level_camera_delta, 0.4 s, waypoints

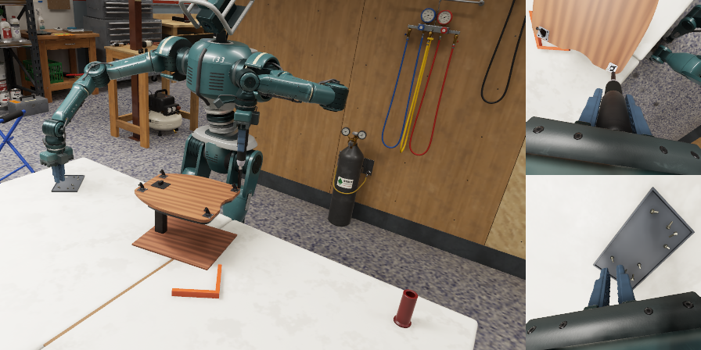R -726 761 1477, 0 100 0, 48 0 88, 12. L -21 466 1245, 0 100 -1, 13 1 99, 35. Base. Camera 808, 4 41 91, 100 -10 0

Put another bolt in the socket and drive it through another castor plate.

R501507501 L500505500500500500486 B500500500
